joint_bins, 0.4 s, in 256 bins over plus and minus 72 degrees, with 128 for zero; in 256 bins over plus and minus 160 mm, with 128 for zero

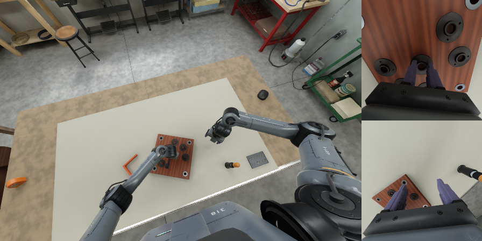R joints 33 55 -66 111 -74 -36 4, 321 -272 232, 0 1 -100, -77 -64 -1, 77. L joints 21 9 -66 64 -42 -58 55, 320 17 56, 2 2 -100, 72 69 3, 27. Torso joints 676. Base. Camera 213 -17 1023, 35 -11 -93, -30 -95 0

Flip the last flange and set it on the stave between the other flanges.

128 128 128 128 128 128 128 208 129 127 126 124 131 131 126 63 128 128 128 128
